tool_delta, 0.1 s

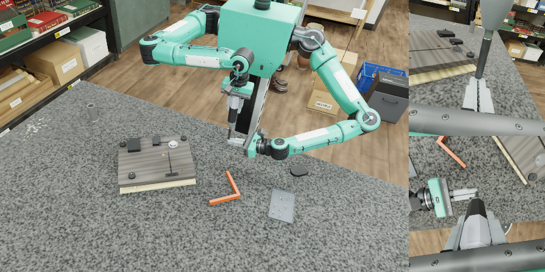R 156 692 881, 0 100 1, -95 0 32, 32. L 165 868 876, -89 23 40, 40 -1 91, 2. Base. Camera 1751, 4 69 72, 100 -6 0

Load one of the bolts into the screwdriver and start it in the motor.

R500500503501500500490 L499500500500501500499 B500500500
